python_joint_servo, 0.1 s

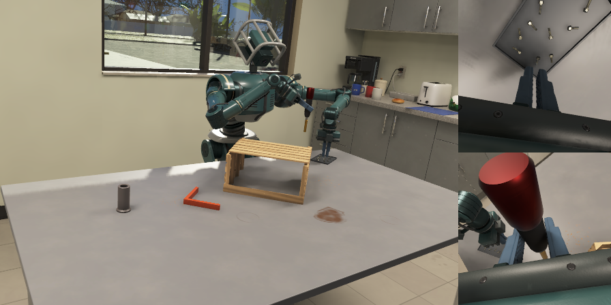R joints 73 32 -50 120 -117 70 27, 476 5 299, 54 68 -50, 78 -62 0, 29. L joints 92 51 -102 111 -92 80 -156, 424 209 47, 0 0 -100, 60 80 0, 7. Torso joints 289. Base. Camera 1801 -1319 589, -79 54 -28, 54 84 8
right.servo_j([1.268, 0.560, -0.872, 2.086, -2.037, 1.223, 0.476])
right.gripper.move(0.029)
left.servo_j([1.609, 0.885, -1.781, 1.943, -1.612, 1.390, -2.721])
left.gripper.move(0.007)
torso.move(0.289)
base.move(0.000, 0.000, 0.000)

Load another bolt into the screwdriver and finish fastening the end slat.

right.servo_j([1.269, 0.561, -0.871, 2.088, -2.037, 1.223, 0.476])
right.gripper.move(0.000)
left.servo_j([1.585, 0.882, -1.804, 1.926, -1.639, 1.357, -2.704])
left.gripper.move(0.009)
